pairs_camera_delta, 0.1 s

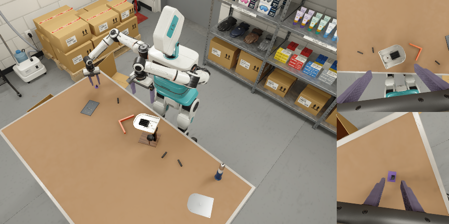R -639 -252 2175, 1 61 79, 97 -20 14, 47. L -155 -96 1513, 0 61 79, -84 -43 33, 128. Base. Camera 1615, 0 -61 -79

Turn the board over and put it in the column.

R: position x=-3 y=+5 z=+12 rotation rx=+0.0 ry=-0.3 rz=-0.4 grip=+1 | L: position x=+0 y=+0 z=+0 | base forward=+0 left=+0 turn_left=+0.0
